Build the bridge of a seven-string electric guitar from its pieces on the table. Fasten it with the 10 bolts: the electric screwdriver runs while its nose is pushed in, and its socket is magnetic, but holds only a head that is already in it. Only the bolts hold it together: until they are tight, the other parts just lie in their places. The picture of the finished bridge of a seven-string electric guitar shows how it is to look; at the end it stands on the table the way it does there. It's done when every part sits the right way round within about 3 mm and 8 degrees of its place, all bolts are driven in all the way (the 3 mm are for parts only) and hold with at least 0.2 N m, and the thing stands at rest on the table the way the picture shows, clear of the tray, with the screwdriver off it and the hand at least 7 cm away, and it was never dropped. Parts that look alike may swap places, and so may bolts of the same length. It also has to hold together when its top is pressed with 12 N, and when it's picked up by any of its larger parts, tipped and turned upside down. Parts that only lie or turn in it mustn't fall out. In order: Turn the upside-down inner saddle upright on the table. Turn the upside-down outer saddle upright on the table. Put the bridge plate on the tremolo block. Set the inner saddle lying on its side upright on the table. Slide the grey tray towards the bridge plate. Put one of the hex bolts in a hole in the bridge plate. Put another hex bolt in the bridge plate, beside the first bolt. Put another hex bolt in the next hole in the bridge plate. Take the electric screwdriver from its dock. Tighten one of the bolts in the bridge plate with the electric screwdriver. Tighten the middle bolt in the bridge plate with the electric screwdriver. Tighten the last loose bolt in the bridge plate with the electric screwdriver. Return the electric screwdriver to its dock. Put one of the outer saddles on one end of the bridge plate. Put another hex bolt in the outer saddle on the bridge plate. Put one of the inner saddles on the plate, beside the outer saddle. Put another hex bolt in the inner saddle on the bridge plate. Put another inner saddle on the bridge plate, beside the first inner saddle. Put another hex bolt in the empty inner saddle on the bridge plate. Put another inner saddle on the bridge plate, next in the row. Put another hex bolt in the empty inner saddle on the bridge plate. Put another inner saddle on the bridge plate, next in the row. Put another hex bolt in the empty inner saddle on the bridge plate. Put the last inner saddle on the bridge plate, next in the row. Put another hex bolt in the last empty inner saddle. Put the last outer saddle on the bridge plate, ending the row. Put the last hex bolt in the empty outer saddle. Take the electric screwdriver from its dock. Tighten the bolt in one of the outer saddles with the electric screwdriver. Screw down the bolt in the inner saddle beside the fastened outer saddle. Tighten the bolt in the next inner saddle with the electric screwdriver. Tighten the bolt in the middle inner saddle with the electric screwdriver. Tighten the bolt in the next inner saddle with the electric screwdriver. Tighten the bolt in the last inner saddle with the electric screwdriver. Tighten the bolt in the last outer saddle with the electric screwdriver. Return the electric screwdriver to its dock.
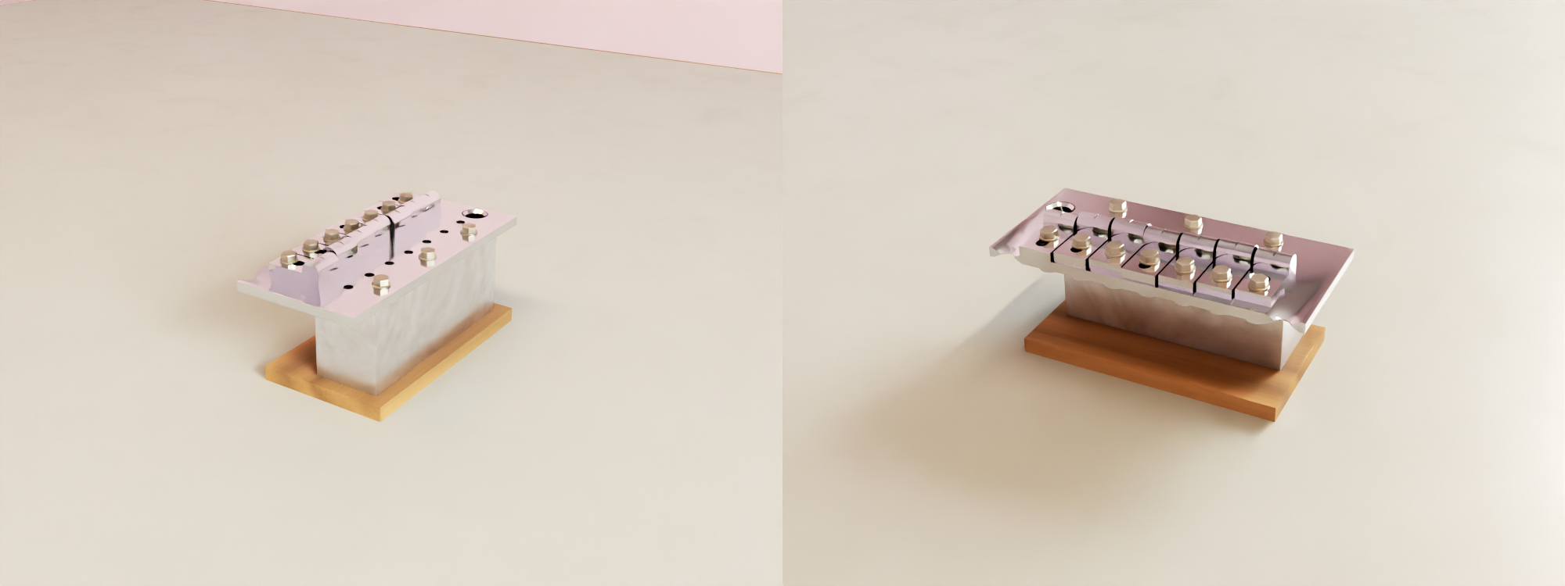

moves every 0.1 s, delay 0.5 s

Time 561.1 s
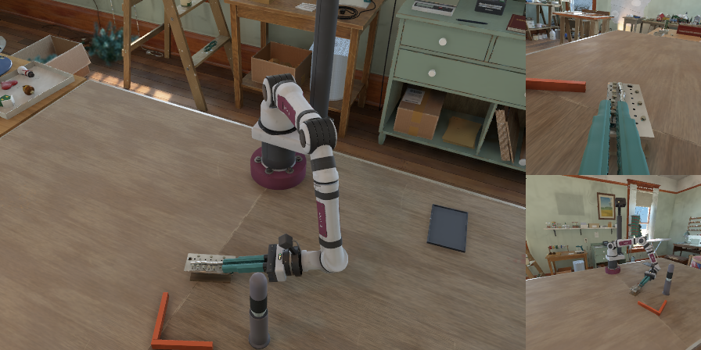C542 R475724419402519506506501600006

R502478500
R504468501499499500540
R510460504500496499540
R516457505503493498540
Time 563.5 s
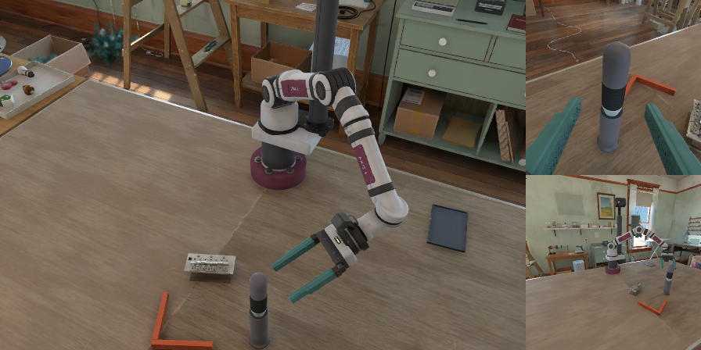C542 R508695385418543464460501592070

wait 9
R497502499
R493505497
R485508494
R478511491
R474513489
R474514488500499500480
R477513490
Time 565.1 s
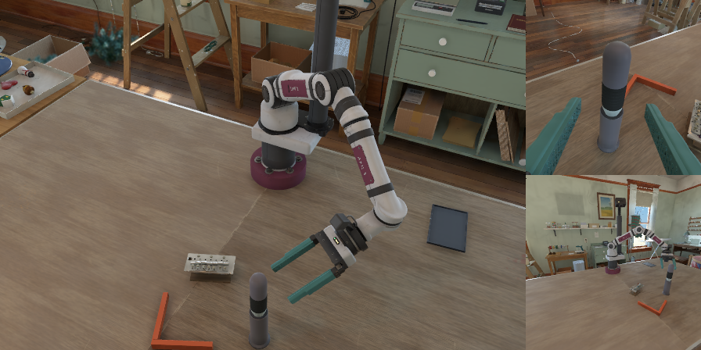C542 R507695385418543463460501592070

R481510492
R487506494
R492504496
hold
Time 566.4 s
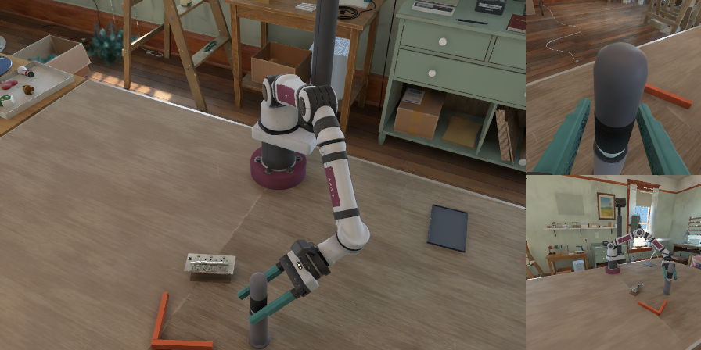C542 R489705377418543463459501591050

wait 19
R500499500
R500494500
R500485500
R500472501
R499461501
R498454500
R498449500
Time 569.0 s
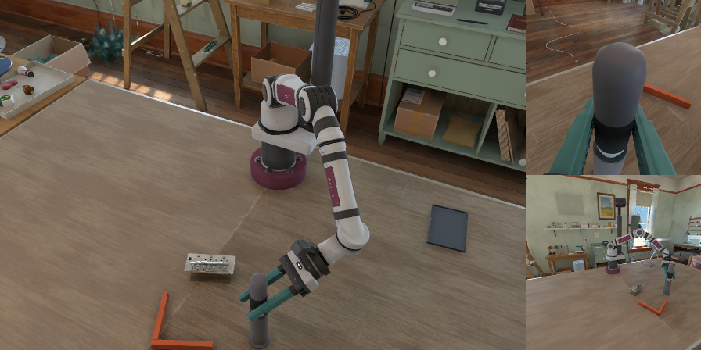C542 R489705377418543463459501591034

R498447501499501500500
R495450506498503500500
R482465519497507499500
R469482532496511499500
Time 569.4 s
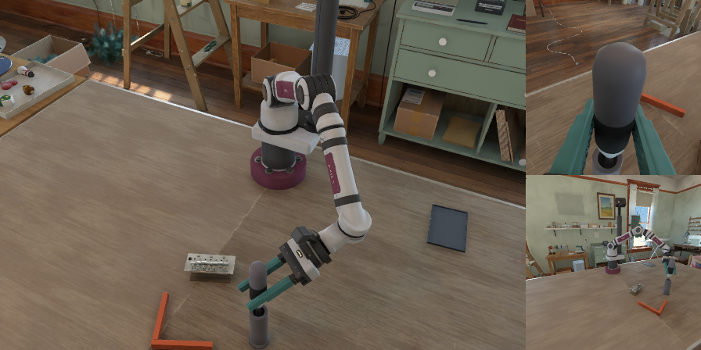C542 R489694377418544463459501591034

R464495540497513499500
R464501544497514499500
R464506545498515499500
R464509546498516499500
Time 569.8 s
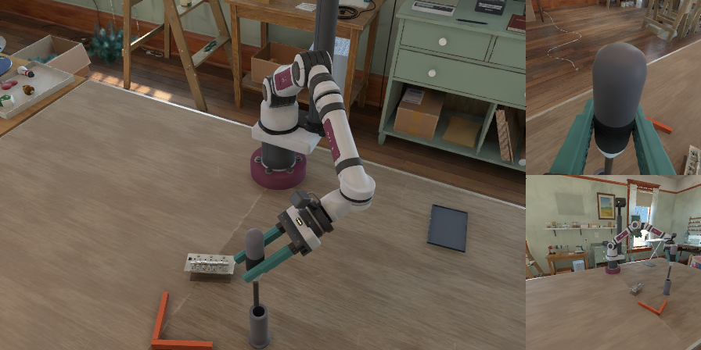C542 R488674378418544463460501592034

R465513546499516500500
R467517545500515500500
R473522542502514501500
R480526536504512501500
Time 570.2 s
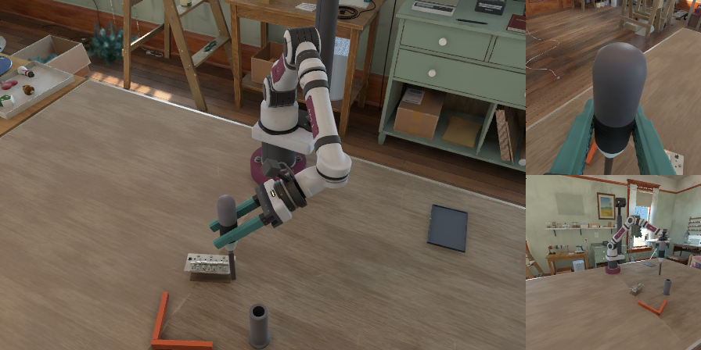C542 R473668395414544475476508597034

R488529525506508501500
R494529514507505500500
R498523506
R499515502
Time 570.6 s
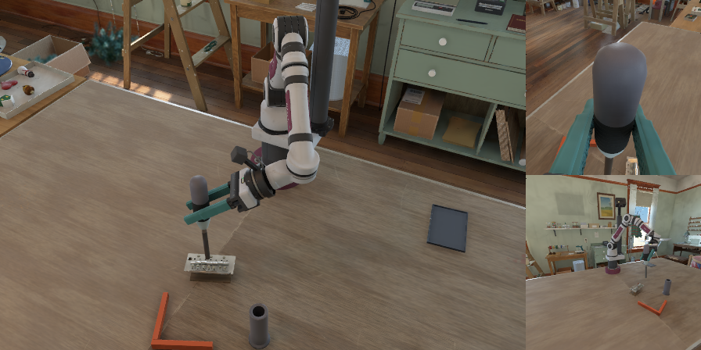C542 R458673415411544493498510599034

R500507500
hold
hold
R500499500
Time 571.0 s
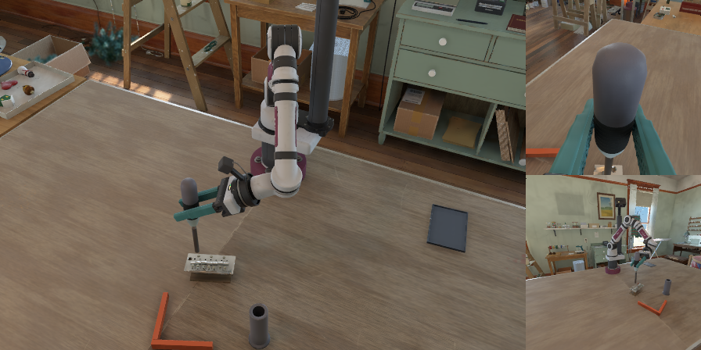C542 R452685426410543508510503599034

hold
hold
hold
hold
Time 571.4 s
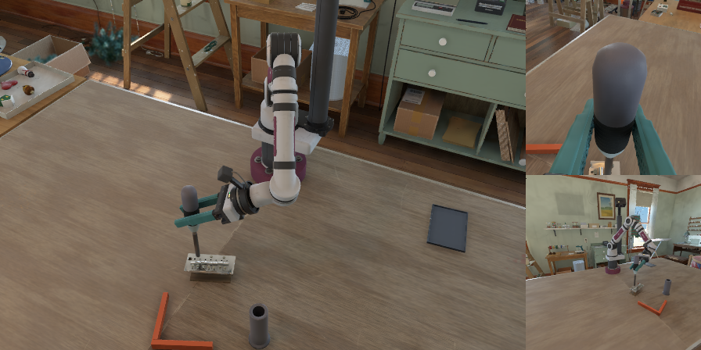C542 R452689426410543509511502599034

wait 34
R499499499
R498499497
R497499494
R496501492
R495503491
R496504492
R498504494
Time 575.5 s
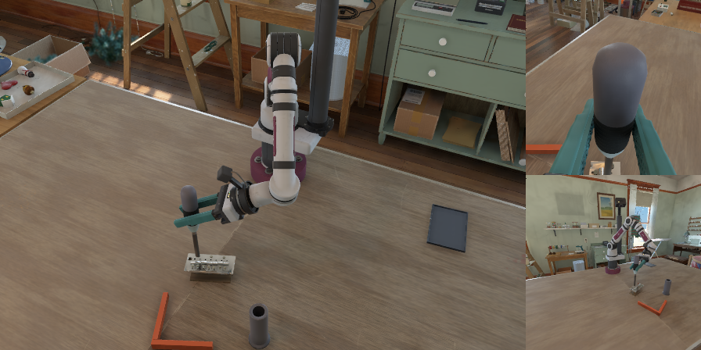C542 R452689426410543509511502599034

R499503497
R500502499
R500500500
hold
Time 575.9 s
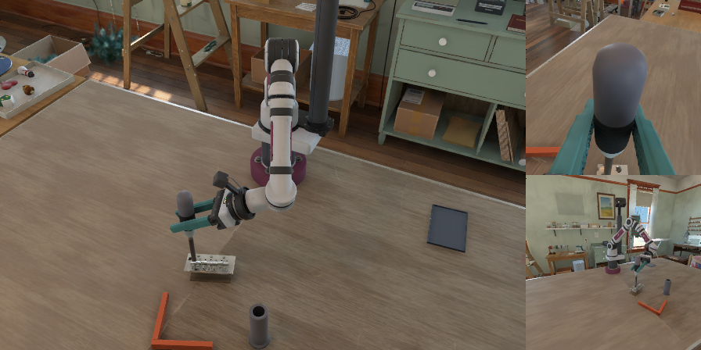C542 R450690422410543509511502599034

hold
hold
hold
hold
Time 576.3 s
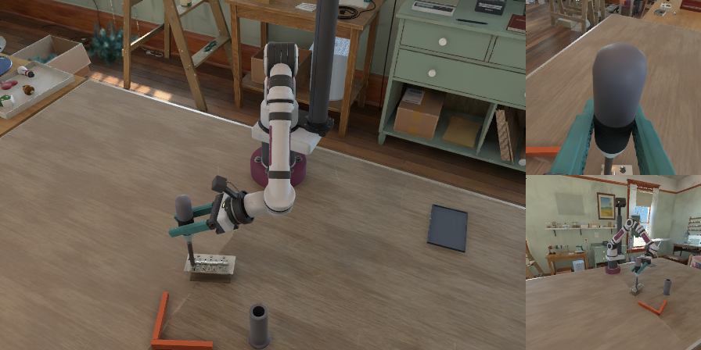C542 R449691421410543509511502599034

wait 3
R500500500
R500502500
R500503500
R500502500
R500501500
R500501500
R499501499
hold
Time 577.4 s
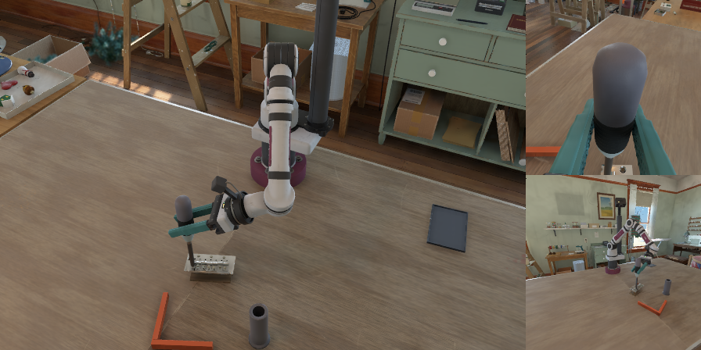C542 R449692421410543509511502599034

R499502499
R499502500
hold
R500500500
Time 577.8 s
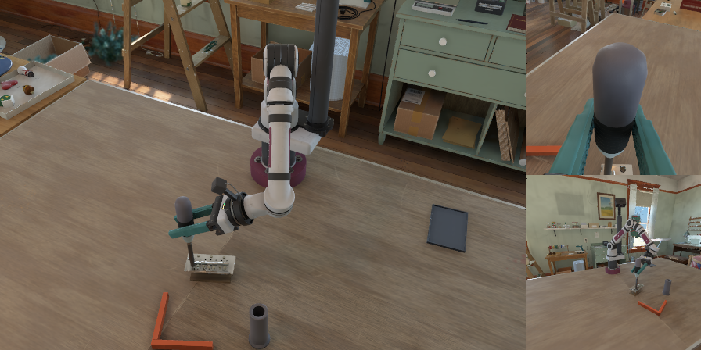C542 R449693421410543509511501599034

R500499499
R500499499
hold
hold
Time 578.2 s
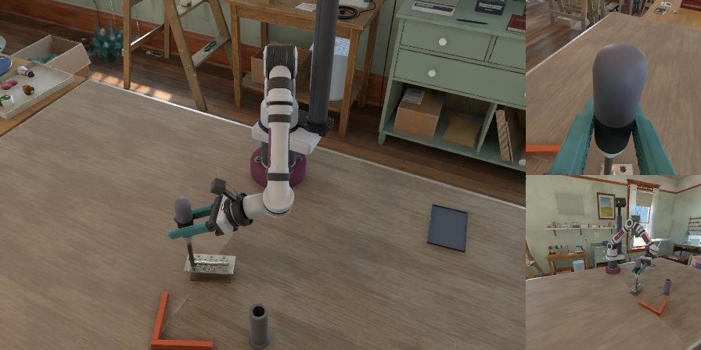C542 R449693421410544509511501599034

hold
hold
hold
hold
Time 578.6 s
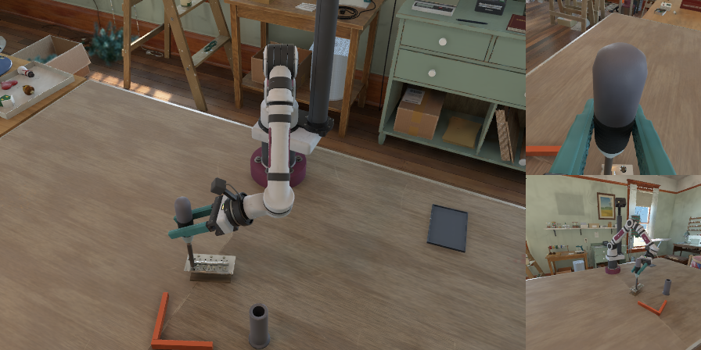C542 R449693421410543509511502599034

hold
hold
hold
hold
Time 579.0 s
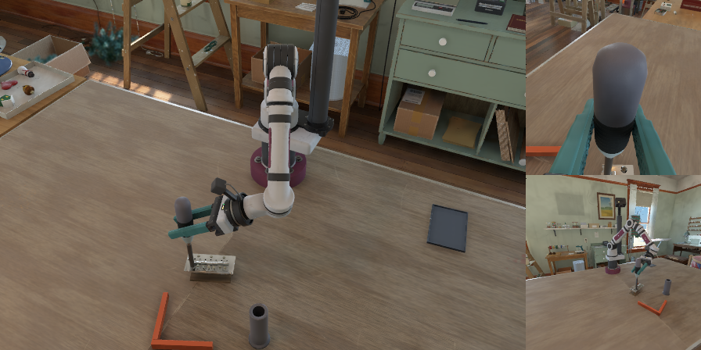C542 R449693421410543509511502599034

R500500501
hold
R500501501
R500502501
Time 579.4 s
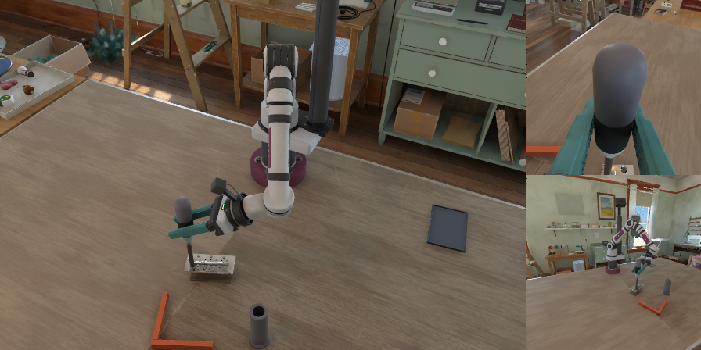C542 R449693421410543509511502599034

R500502500
R500503500
R500504500
hold
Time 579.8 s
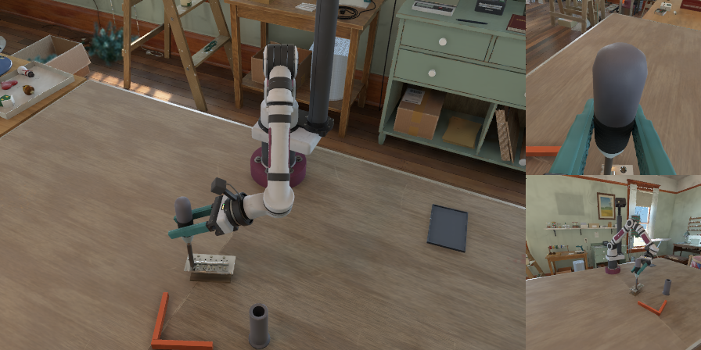C542 R449693421410543509511502599034

R500503500
R500503500
R500503500
R500503500
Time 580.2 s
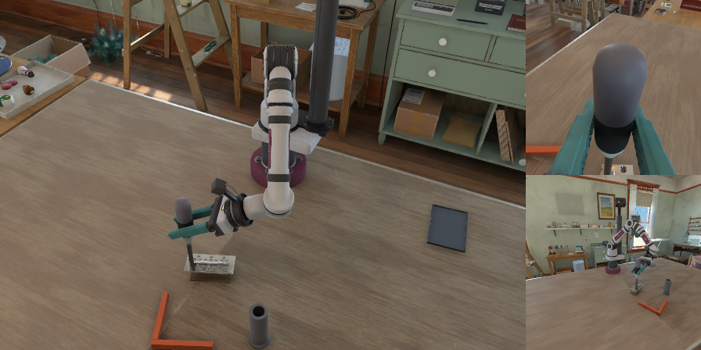C542 R449693421410543509511502599034

hold
hold
hold
hold
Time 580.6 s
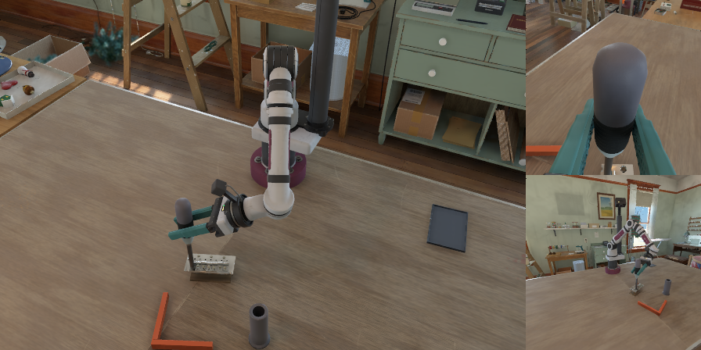C542 R449694421410543509511502599034

hold
R500503501
hold
R500503500
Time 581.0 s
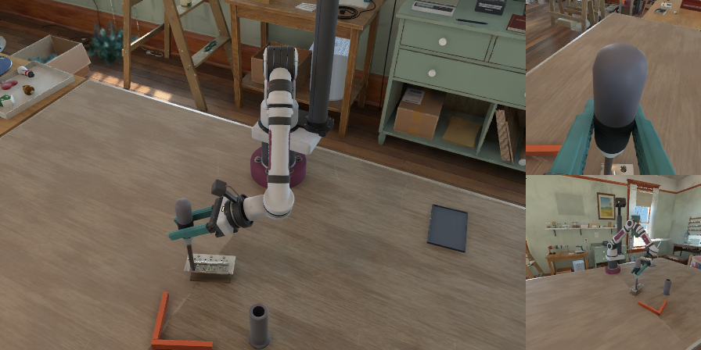C542 R449694421410543509511502599034

hold
hold
hold
R501503500
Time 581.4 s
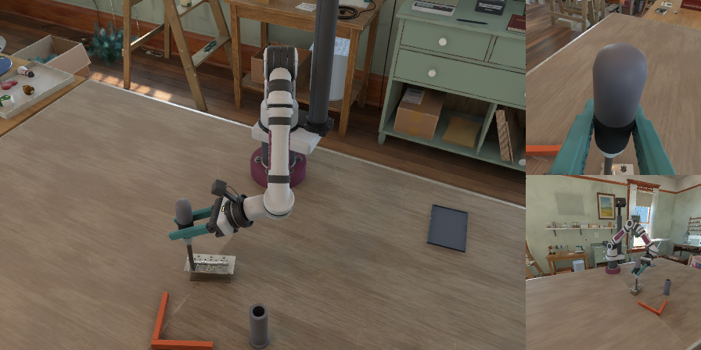C542 R449694421410543509511502599034

hold
R500503500
hold
R500503500
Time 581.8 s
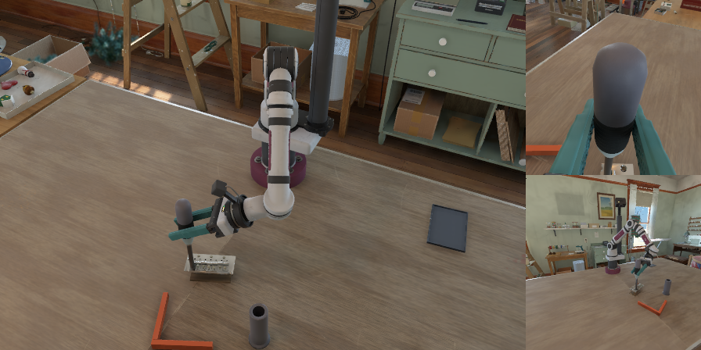C542 R449694421410543509511502599034

R500504500
hold
hold
R500504500
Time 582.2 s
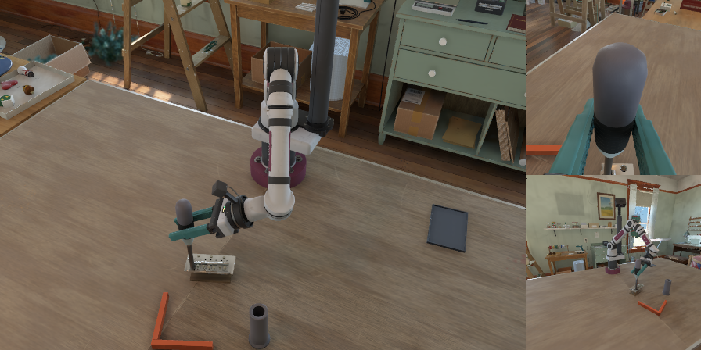C542 R449695421410543509511502599034

hold
R500504501
hold
hold
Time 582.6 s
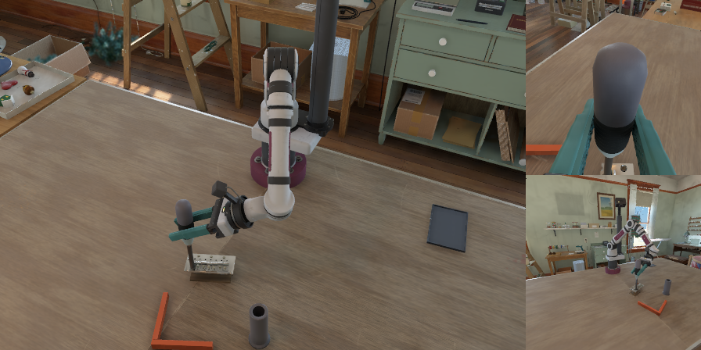C542 R449695421410543509511502599034

R499504500
hold
R500504500
R500505500
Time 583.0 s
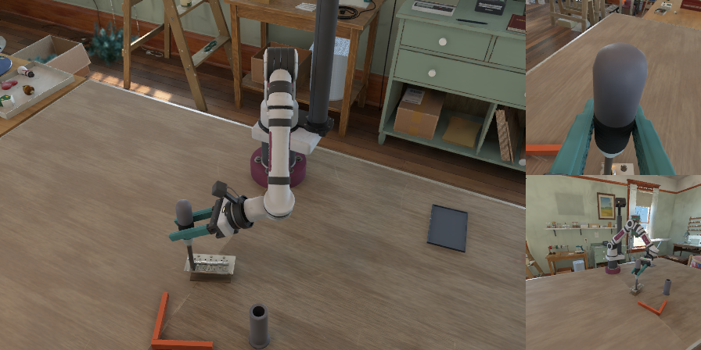C542 R449695421410543509511502599034

hold
hold
R500506500
hold
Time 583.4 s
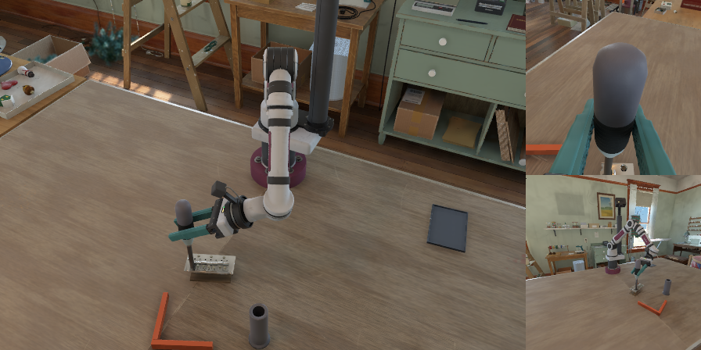C542 R449695421410543509511502599034

R500500500500500500500
hold
hold
hold
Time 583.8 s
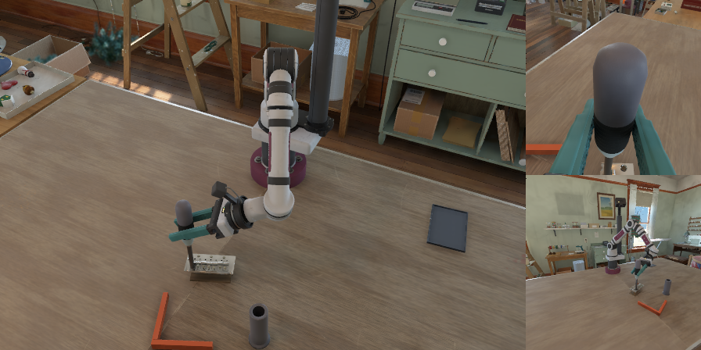C542 R449695421410543508510501600034

hold
hold
hold
hold
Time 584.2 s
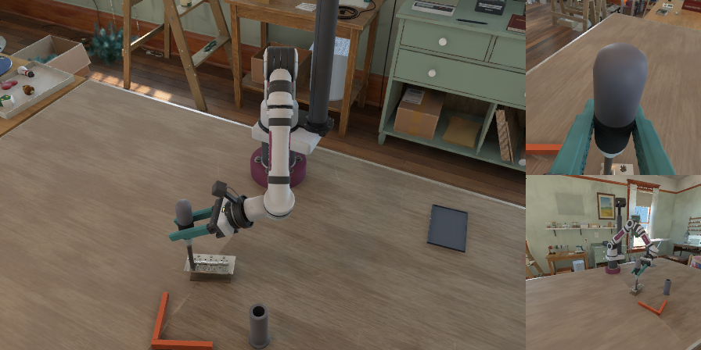C542 R449695421410543508510501600034

hold
hold
hold
hold
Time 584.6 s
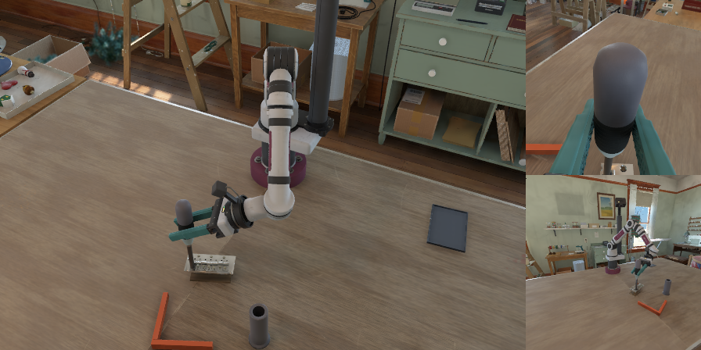C542 R449695421410543508510501600034

hold
hold
R500500501499501499500
R500499501
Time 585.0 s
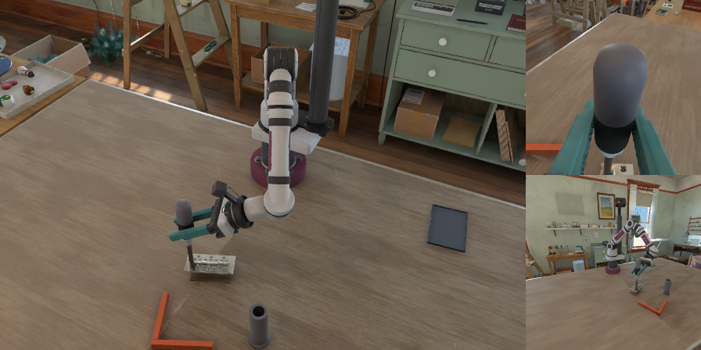C542 R449695421410543508510501600034

R500496500
R500492500500500500500
R502489499
R505491499
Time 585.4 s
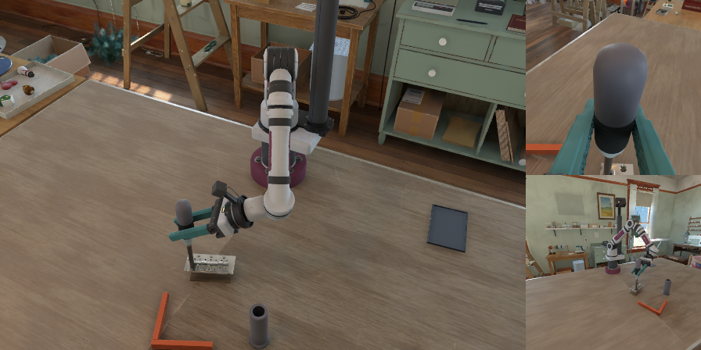C542 R449695421410543508510501600034

R507494500
R507499500
R505502500
R503502500
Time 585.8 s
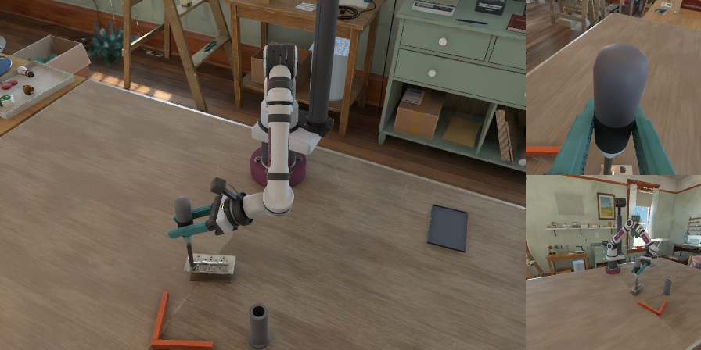C542 R449692421410543509511501599034

R502501500
hold
hold
hold
